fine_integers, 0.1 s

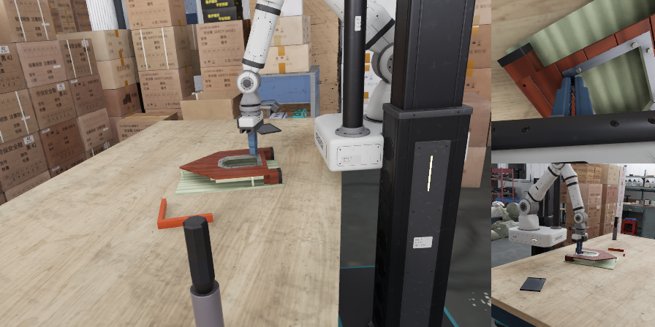R 118 420 58, 0 1 -100, -95 30 0, 5. Base. Camera -1004 390 427, 94 5 -34, 2 -100 -8
11799,42014,5821,-18523,25316,85,450,0,0,0

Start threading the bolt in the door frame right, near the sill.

11798,42020,5772,-18495,25333,79,0,-9,4,0
